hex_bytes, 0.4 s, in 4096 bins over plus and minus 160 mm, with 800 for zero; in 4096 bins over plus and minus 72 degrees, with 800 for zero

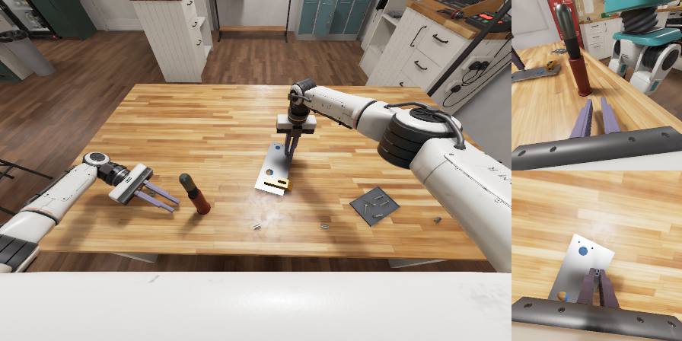R 138 534 471, 0 100 0, 100 0 -2, 12. L -280 543 236, 82 47 -32, -36 0 -93, 20. Base. Head 0 55. Camera 576, 0 82 57, 100 0 0

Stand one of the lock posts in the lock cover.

7AA7E57578007FF80EFFF800800800800800800D72800800800800800
